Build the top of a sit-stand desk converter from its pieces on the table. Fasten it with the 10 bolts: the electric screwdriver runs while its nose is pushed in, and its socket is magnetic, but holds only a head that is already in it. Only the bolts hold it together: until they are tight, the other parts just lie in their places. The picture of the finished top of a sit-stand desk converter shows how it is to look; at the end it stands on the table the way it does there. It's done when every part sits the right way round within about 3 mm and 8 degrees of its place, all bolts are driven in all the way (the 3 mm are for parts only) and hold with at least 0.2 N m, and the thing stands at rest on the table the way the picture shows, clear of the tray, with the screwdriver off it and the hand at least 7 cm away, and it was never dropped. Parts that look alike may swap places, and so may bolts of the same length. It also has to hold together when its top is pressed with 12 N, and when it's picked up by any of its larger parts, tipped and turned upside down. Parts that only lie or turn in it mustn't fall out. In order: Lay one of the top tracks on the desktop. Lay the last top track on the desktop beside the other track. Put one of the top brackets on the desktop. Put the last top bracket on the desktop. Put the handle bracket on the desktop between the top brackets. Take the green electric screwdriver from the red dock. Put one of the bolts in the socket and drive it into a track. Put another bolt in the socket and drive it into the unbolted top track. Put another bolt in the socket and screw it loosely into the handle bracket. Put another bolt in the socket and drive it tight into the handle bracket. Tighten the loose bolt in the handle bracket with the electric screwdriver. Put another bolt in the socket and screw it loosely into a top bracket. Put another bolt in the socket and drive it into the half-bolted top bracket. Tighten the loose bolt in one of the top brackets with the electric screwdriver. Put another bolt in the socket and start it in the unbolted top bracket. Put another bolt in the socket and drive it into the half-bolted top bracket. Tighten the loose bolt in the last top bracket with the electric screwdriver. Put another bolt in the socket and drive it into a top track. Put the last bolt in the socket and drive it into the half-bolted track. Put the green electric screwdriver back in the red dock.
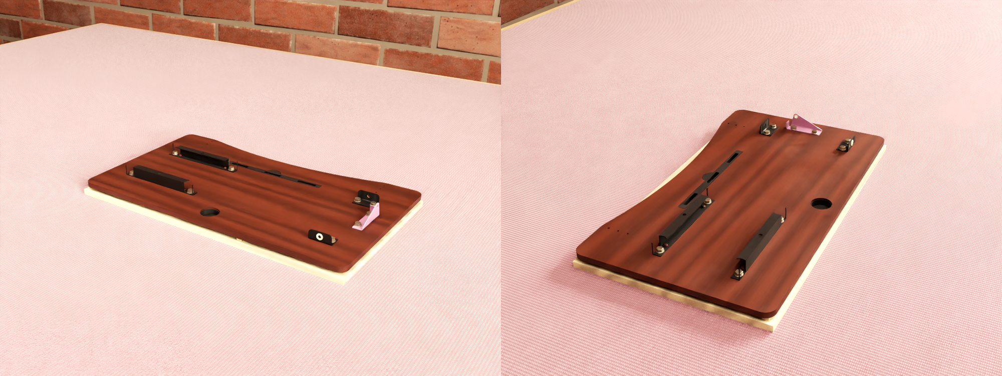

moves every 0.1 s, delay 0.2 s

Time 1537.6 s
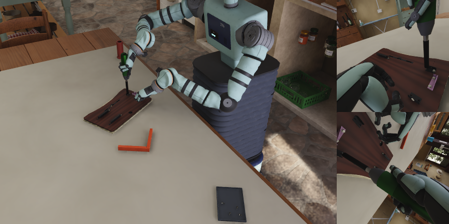C537 R439706614413549502509519402000t557579566i517529570m504521556e471685708 L469738597475587542586500552005t514473590i515448591m505464562e568719565

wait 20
R501499501
hold
hold
R501498500
hold
hold
R501498500
R502498500
R502499500
R502499501
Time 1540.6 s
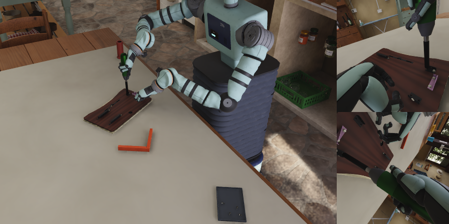C537 R439706614413549502509519402000t557579566i517529570m504521556e471685708 L469738597475587542586500552005t514473590i515448591m505464562e568719565

R501498501
hold
R501498499
R502498500
hold
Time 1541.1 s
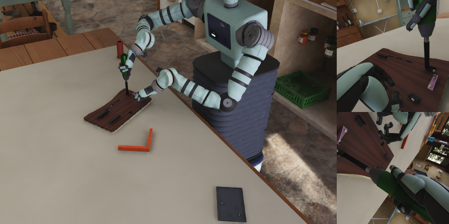C537 R439707614413549502509519402000t557579566i517529570m504521556e472685708 L469738597475587542586500552005t514473590i515448591m505464562e568719565

R501497501
R500497500
R501498499
R503498500
hold
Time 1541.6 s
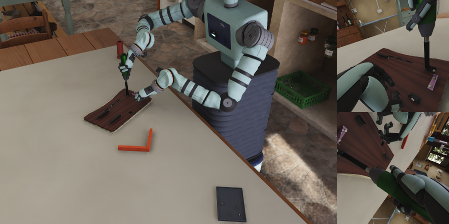C537 R439707614413549502509519402000t557579566i517529570m504521556e471685708 L469738597475587542586500552005t514473590i515448591m505464562e568719565

R502498500
hold
hold
hold
R501498501
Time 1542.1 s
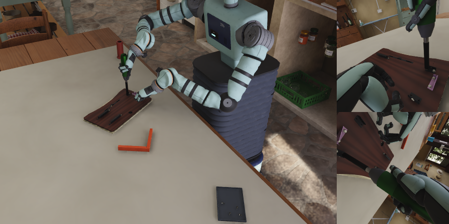C537 R439707614413549502509519402000t557579566i517529570m504521556e472686708 L469738597475587542586500552005t514473590i515448591m505464562e568719565

hold
hold
hold
hold
hold
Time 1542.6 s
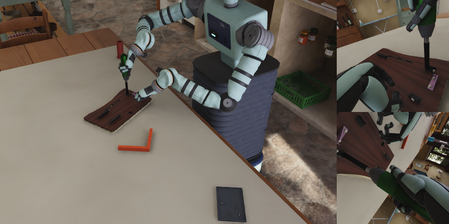C537 R439707614413549502509519402000t557579566i517529570m504521556e472686708 L469738597475587542586500552005t514473590i515448591m505464562e568719565

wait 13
R503497499
hold
R503498499
R502499500
R502500500
R501500500
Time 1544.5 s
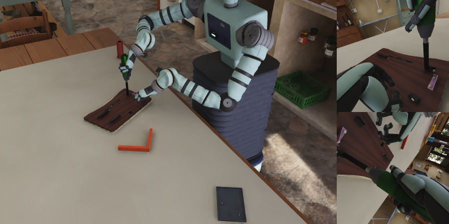C537 R440707614413549502509519402000t557579566i517529570m504521556e472686708 L469738597475587542586500552005t514473590i515448591m505464562e568719565

hold
Ri500498493
hold
hold
hold
hold
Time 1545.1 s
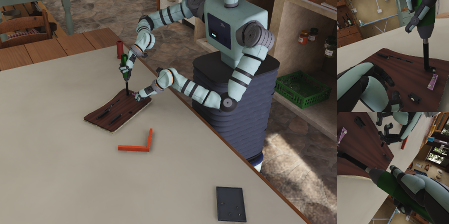C537 R439707614413549502509519402000t557579566i517529570m504521556e472686708 L469738597475587542586500552005t514473590i515448591m505464562e568719565

hold
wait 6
R501498501
hold
R500497502
R499497502
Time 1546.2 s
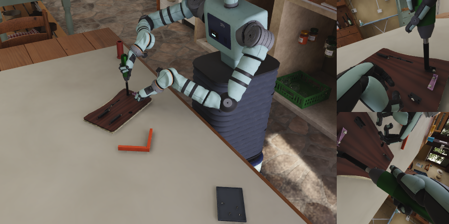C537 R439707614413549502509519402000t557579566i517529570m504521556e472686708 L469738597475587542586500552005t514473590i515448591m505464562e568719565

R500497500
R503497498
R504498499
R501498503
R500498502
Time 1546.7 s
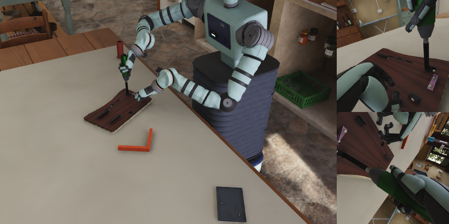C537 R439707614413549502509519402000t557579566i517529570m504521556e472686708 L469738597475587542586500552005t514473590i515448591m505464562e568719565

R501498498
R502498499
R503498502
R501498502
R499498499
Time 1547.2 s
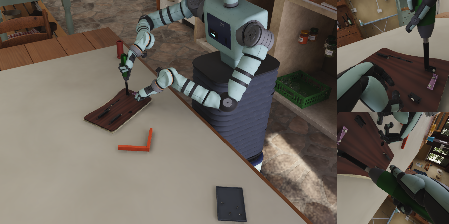C537 R439707614413549502509519402000t557579566i517529570m504521556e472686708 L469738597475587542586500552005t514473590i515448591m505464562e568719565

R501498499
R504498501
R503498501
R499498501
R499498500
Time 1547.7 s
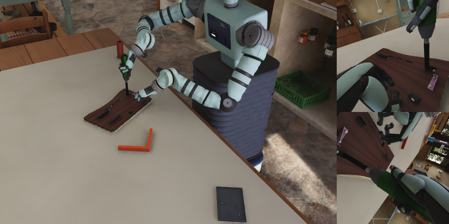C537 R439707614413549502509519402000t557579566i517529570m504521556e472686708 L469738597475587542586500552005t514473590i515448591m505464562e568719565

R501498500
R502499500
hold
hold
hold
hold
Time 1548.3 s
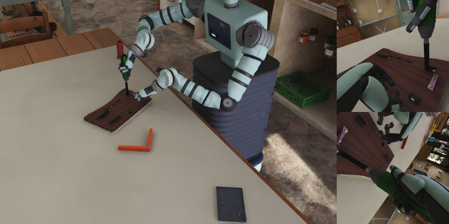C537 R439708614413549502509519402000t557579566i517529570m504521556e472686708 L469738597475587542586500552005t514473590i515448591m505464562e568719565

hold
hold
hold
hold
hold
hold
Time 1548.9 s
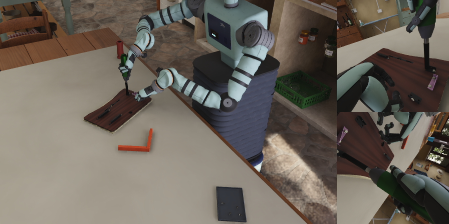C537 R439708614413549502509519402000t557579566i517529570m504521556e472686708 L469738597475587542586500552005t514473590i515448591m505464562e568719565

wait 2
R501500500
R501501500
R501501500
R501501500
hold
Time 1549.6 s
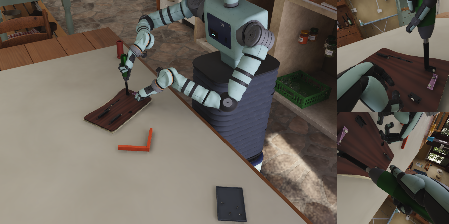C537 R439708614413549502509519402000t557579566i517529570m504521556e472686708 L469738597475587542586500552005t514473590i515448591m505464562e568719565

R501501500
R501501501
R501501501
hold
hold
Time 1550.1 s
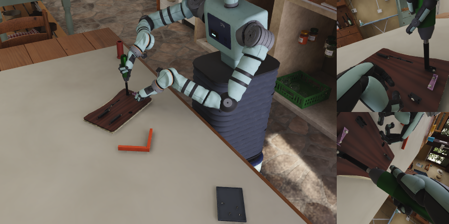C537 R439708614413550502509519402000t557579566i517529570m504521556e472686708 L469738597475587542586500552005t514473590i515448591m505464562e568719565

R501501500
hold
R501501500
hold
R501501500
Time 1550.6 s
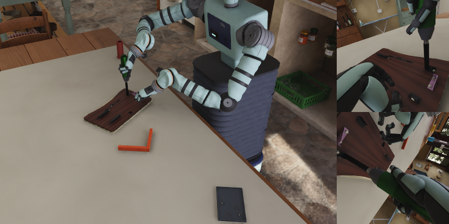C537 R439709614413550502509519402000t557579566i517529570m504521556e472686708 L469738597475587542586500552005t514473590i515448591m505464562e568719565

R501501501
R501501501
hold
R501502500
hold
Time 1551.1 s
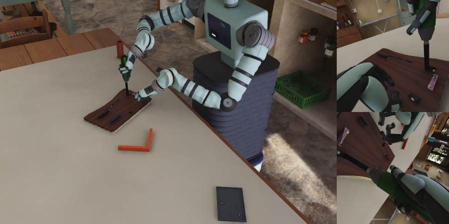C537 R439709614413550501509519402000t557579566i517529570m504521556e472687708 L469738597475587542586500552005t514473590i515448591m505464562e568719565

hold
hold
hold
hold
hold
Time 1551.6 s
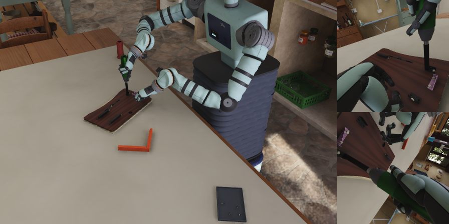C537 R439709614413550502509519402000t557579566i517529570m504521556e472687708 L469738597475587542586500552005t514473590i515448591m505464562e568719565

hold
hold
hold
hold
hold
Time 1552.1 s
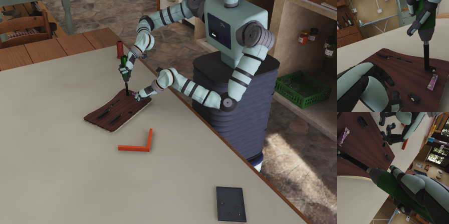C537 R439709614413549501509519402000t557579566i517529570m504521556e472687708 L469738597475587542586500552005t514473590i515448591m505464562e568719565

hold
hold
hold
hold
hold
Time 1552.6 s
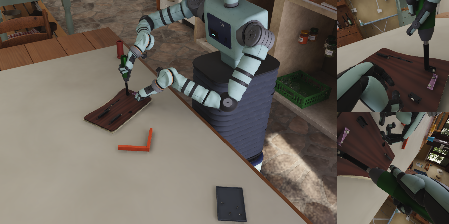C537 R439709614413550502509519402000t557579566i517529570m504521556e472687708 L469738597475587542586500552005t514473590i515448591m505464562e568719565

hold
hold
hold
R501500500
R500457499
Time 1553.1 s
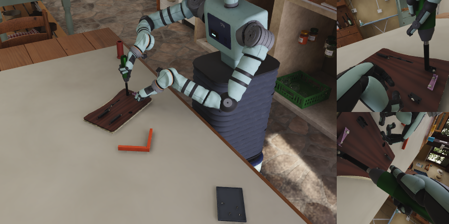C537 R439709614413550502509519402000t557579566i517529570m504521556e472687708 L469738597475587542586500552005t514473590i515448591m505464562e568719565

R499392498e481442487
R502426498
R504533500500501500500
R502570501
R501534502
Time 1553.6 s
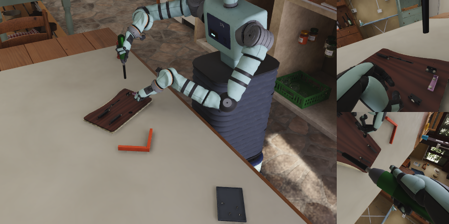C537 R439684614413549501509519402000t557579566i517529570m504521556e468673706 L469738597475587542586500552005t514473590i515448591m505464562e568719565

hold
hold
hold
R502497500
hold
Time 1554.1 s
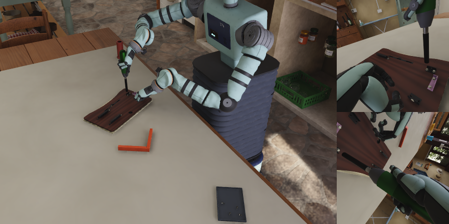C537 R439702614413549502508519402000t557579566i517529570m504521556e471683707 L469738597475587542586500552005t514473590i515448591m505464562e568719565

hold
hold
hold
hold
hold
hold
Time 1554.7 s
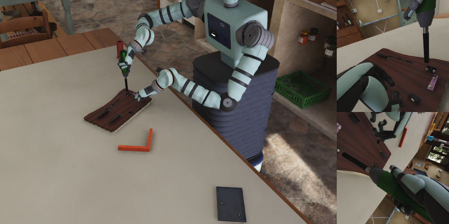C537 R439702614413549502508519402000t557579566i517529570m504521556e471683707 L469738597475587542586500552005t514473590i515448591m505464562e568719565

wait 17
R502498501500501500500
R503498503500502500500
R504498504499503500500
R504498505499505500500
R505498506500506500500
R505498507500506500500
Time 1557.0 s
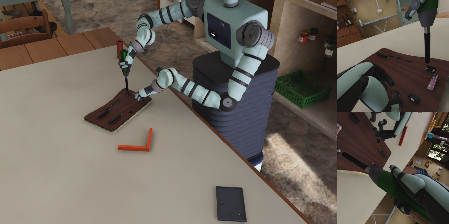C537 R439702615413549505504518402000t557579566i517529570m504521556e471684707 L469738597475587542586500552005t514473590i515448591m505464562e568719565

R505499507500507500500
R505499506500506500500
R504499505499505500500
R503498504499504500500
R503498502500503500500
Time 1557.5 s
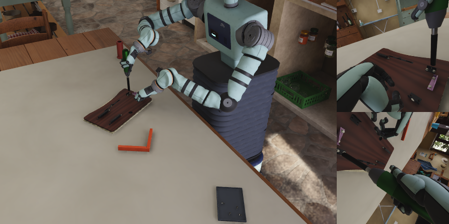C537 R441703619414548515493518402000t557579566i517529570m504521556e472687707 L469738597475587542586500552005t514473590i515448591m505464562e568719565

R503498501
hold
hold
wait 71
R502501500
R503504500
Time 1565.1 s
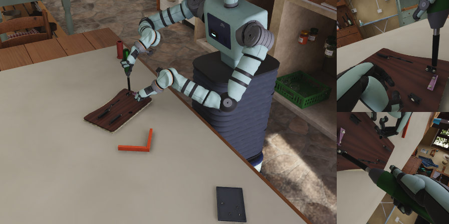C537 R442703620414548518489517402000t557579566i517529570m504521556e473688706 L469738597475587542586500552005t514473590i515448591m505464562e568719565

R503504500
R502502500
R501500500
hold
R502498500
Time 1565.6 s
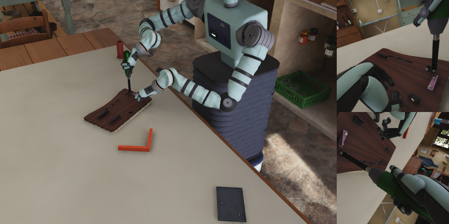C537 R442705620414548518489517402000t557579566i517529570m504521556e473690706 L469738597475587542586500552005t514473590i515448591m505464562e568719565

hold
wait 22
R501499500
R501500500
R502500500
R502499501
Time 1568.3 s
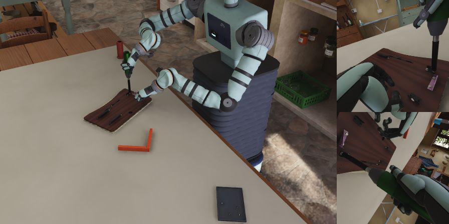C537 R442706620414548518489517402000t557579566i517529570m504521556e473690706 L469738597475587542586500552005t514473590i515448591m505464562e568719565

R501499501
R501499501
R501499501
hold
hold
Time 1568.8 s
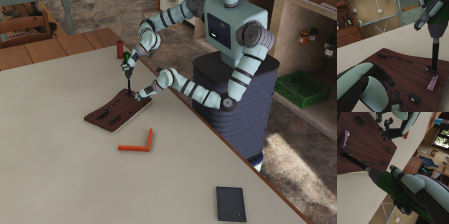C537 R442707620414548518490517402000t557579566i517529570m504521556e474690707 L469738597475587542586500552005t514473590i515448591m505464562e568719565

hold
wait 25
R501498500
R501499500
hold
hold
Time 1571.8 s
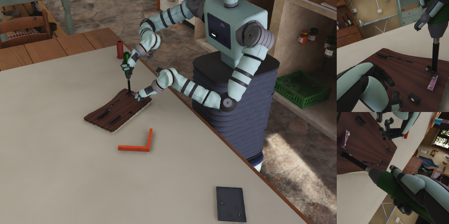C537 R442707620414548518489517402000t557579566i517529570m504521556e474690707 L469738597475587542586500552005t514473590i515448591m505464562e568719565

hold
hold
R502498500
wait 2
R501498501
hold
R501498500
hold
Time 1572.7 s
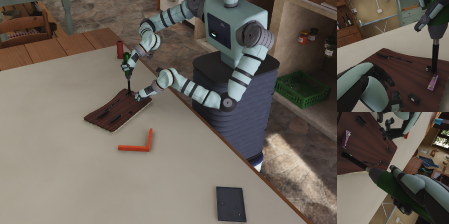C537 R442708620414548518489517402000t557579566i517529570m504521556e474690707 L469738597475587542586500552005t514473590i515448591m505464562e568719565

R502498500
hold
R502499500
R501500500
hold
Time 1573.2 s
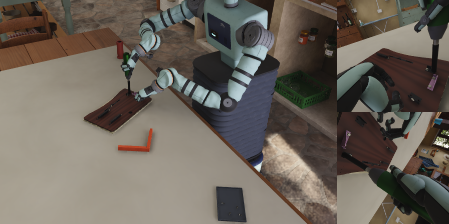C537 R442708620414548518489517402000t557579566i517529570m504521556e474691707 L469738597475587542586500552005t514473590i515448591m505464562e568719565

R501501500
R500502500
hold
hold
R501500501
